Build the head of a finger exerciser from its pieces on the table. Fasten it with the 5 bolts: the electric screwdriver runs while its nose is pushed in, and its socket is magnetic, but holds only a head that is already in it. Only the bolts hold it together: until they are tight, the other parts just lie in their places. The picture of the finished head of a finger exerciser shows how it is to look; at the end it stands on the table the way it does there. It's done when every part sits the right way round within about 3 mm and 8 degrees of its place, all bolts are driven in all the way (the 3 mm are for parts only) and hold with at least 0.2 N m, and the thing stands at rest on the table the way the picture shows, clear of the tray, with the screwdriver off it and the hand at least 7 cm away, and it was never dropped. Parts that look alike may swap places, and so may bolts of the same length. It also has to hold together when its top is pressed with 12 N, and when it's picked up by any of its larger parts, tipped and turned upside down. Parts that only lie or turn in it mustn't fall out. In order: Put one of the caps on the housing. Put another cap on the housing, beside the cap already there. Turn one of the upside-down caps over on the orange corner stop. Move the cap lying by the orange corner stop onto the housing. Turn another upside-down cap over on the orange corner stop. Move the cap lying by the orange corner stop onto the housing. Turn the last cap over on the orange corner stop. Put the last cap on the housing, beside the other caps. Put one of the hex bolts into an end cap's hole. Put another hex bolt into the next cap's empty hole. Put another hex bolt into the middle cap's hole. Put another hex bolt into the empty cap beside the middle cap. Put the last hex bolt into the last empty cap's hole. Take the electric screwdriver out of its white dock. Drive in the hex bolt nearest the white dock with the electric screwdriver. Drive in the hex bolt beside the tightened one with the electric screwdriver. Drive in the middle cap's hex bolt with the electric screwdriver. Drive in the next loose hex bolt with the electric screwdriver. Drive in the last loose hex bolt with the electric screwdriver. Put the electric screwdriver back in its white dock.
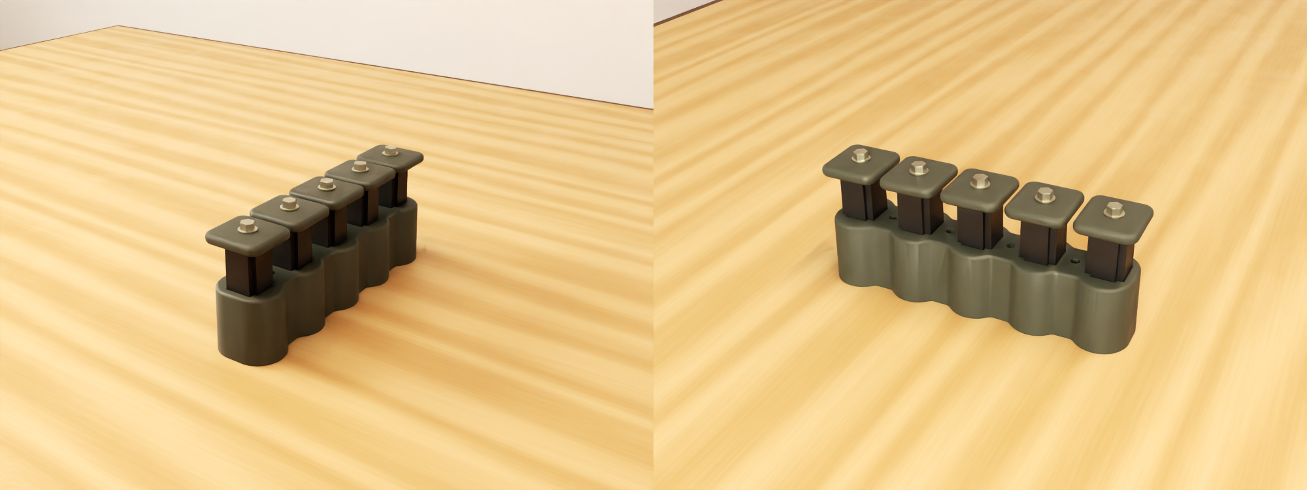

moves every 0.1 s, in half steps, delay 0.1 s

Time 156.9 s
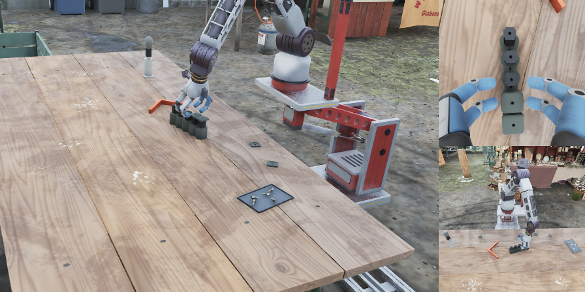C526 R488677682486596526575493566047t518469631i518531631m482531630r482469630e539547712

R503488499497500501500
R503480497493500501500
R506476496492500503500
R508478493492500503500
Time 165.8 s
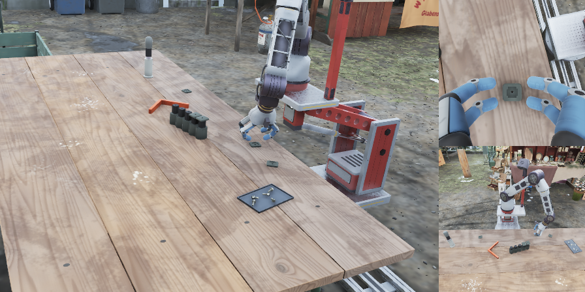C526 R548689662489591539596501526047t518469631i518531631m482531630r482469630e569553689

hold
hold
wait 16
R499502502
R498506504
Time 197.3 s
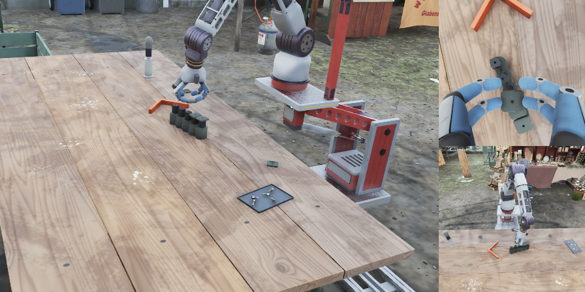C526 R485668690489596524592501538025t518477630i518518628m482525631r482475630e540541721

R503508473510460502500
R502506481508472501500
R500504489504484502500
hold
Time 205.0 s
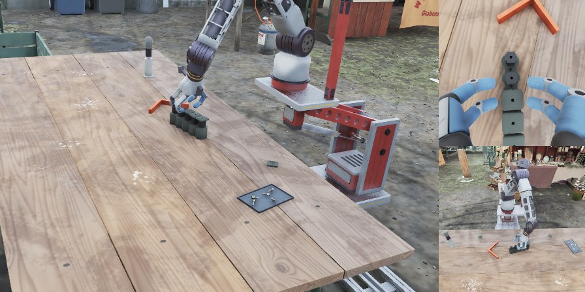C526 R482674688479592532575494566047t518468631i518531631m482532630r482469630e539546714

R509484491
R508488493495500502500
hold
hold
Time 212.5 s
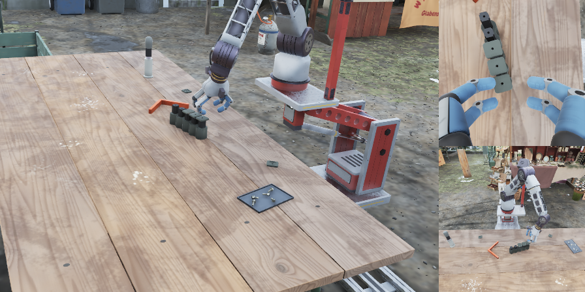C526 R506670669485593534590499544047t518468631i518531631m482532630r482469630e552546705

R586522431500528500500
R587520434500528500500
R587522434502526501500
R587524434502526501500
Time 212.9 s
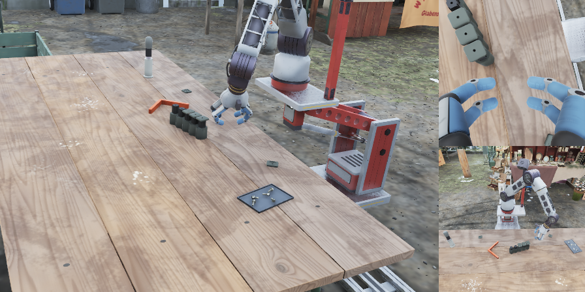C526 R524673655491592537597499526047t518468631i518531631m482532630r482469630e558551695

R588528432500526500500
R585530433500528500500
R582536434501526498500
R579538432501526498500
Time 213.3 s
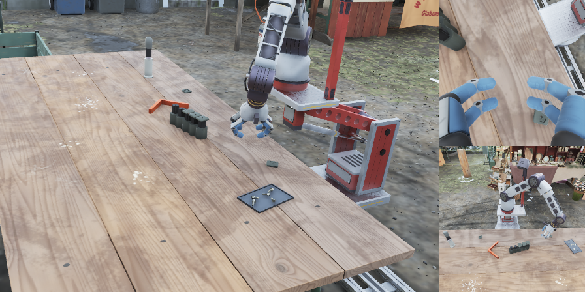C526 R542679641497592540600500507047t518468631i518531631m482532630r482469630e565560685

R572542438500524500500
R563542447500522500500
R548534462500516500500
R531522475501510498500
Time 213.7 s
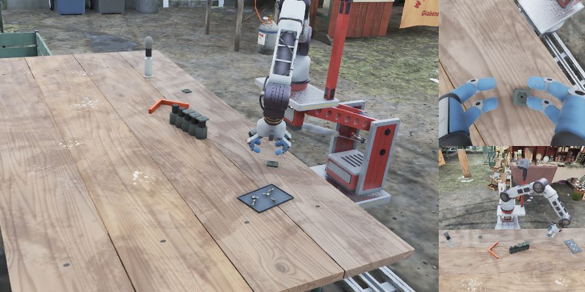C526 R558687629504591540600500490047t518468631i518531631m482532630r482469630e571571676

R517510488
hold
hold
hold
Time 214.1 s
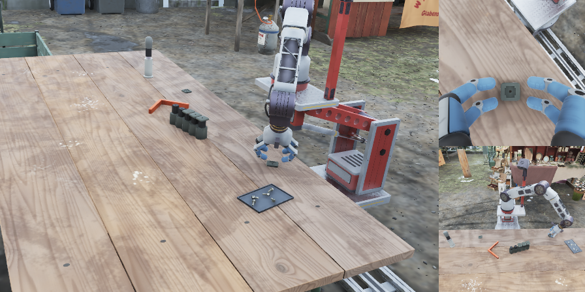C526 R562690626506591541599500486047t518468631i518531631m482532630r482469630e572575674

R500500500
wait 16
R499502502
R500506504500502500500
R500510509
R499514513
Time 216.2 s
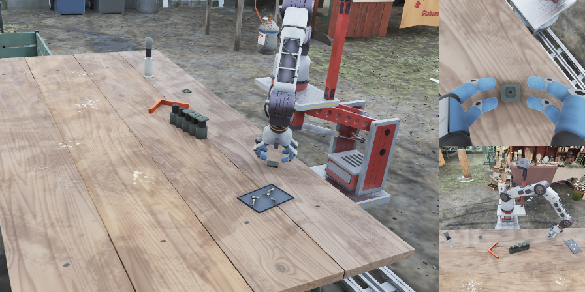C526 R562690626506591540599500485047t518468631i518531631m482532630r482469630e572575674

R498518514
R499520513499502502500
R501518512
R500516509
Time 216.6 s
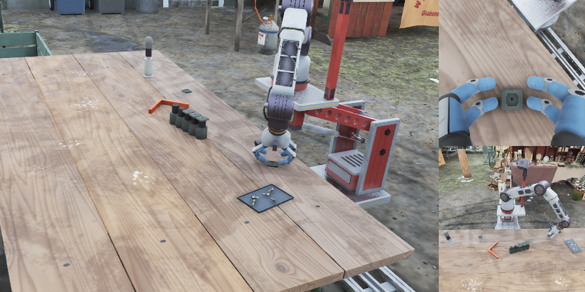C526 R562694629506591540599500484047t518468631i518531631m482532630r482469630e572575674

hold
R499506502i500499500m500499500r500501500
R500504500t500504500i500495500m500495501r500504501
hold
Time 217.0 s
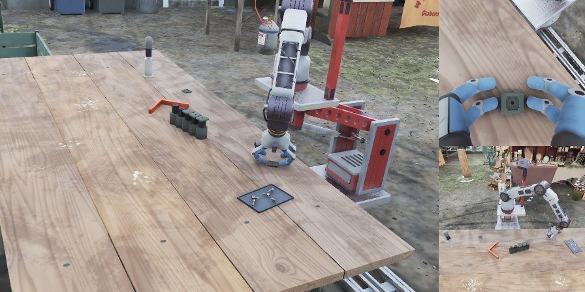C526 R562696630506591540599500484047t518468631i518531631m482532630r482469630e572576674

Ri500495500r500505501
Rt500505500i500496500m500495500r500505500
Ri500497500m500495500r500505500
hold
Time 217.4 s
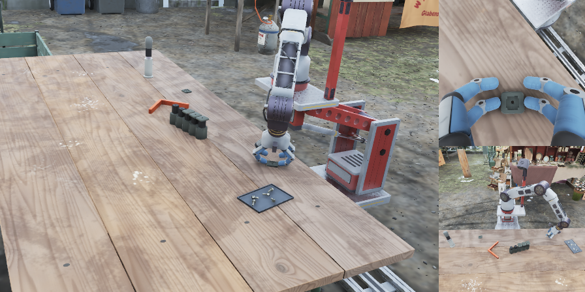C526 R562696629506592540599500484035t518474631i518525631m482527630r482474630e572576674

Rt500499499i500497499m500498499r500503499
Rt500500499i500495498m500496498r500505498
hold
Rt500502500i500496499m500495499r500506499
Rt500502500
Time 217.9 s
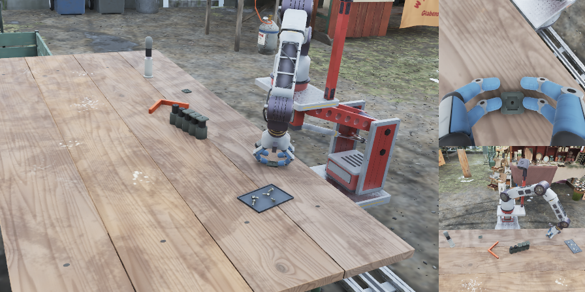C526 R562696630506592540599500484029t518475630i518520629m482525629r482475630e572576674

Rt500501500i500499500r500504499
R502500501r500505499
R502498501
R500492500
R500484500i500499500
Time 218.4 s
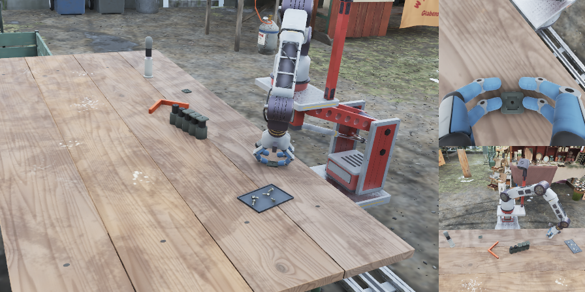C526 R562696630506591540599500484026t518477630i518518629m482525630r482476630e572575674

R500478500
R500476500r500505498
R500478500
R500484500
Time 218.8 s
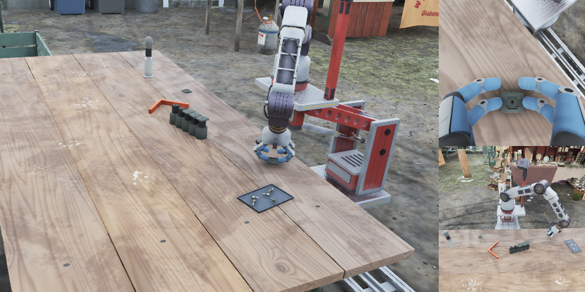C526 R562692630506591540599500484025t518477630i518518629m482525630r482476630e572573675

R500492500
hold
hold
hold
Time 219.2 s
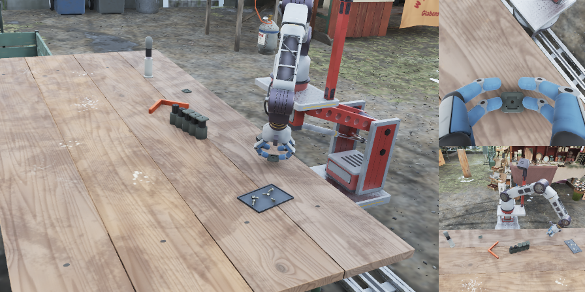C526 R562690630506591540599500484025t518477630i518518629m482525630r482476630e572572676

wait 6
R498498504501502498500
R493490510503506499500
R485480519504514500500
R476468529505524498500
R466458542508536497500
